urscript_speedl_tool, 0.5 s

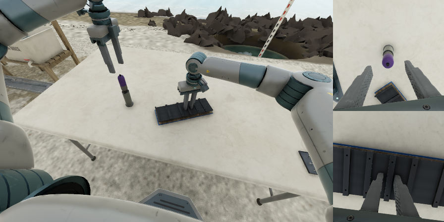R 121 530 474, 0 100 0, -97 0 -25, 23. L -227 313 529, 0 100 -1, 24 1 97, 70. Base. Head 14 50. Camera 1327, 0 77 64, 100 0 0

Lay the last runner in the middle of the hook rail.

speedl(in_tool([0.004, -0.003, -0.045, 0.00, 0.00, 0.01]), a=5) # right
rq_move(203) # right
speedl(in_tool([0.001, -0.001, 0.000, 0.00, 0.00, 0.00]), a=5) # left
rq_move(116) # left
set_base([0.000, 0.000, 0.000])
set_head([0.00, 0.00])
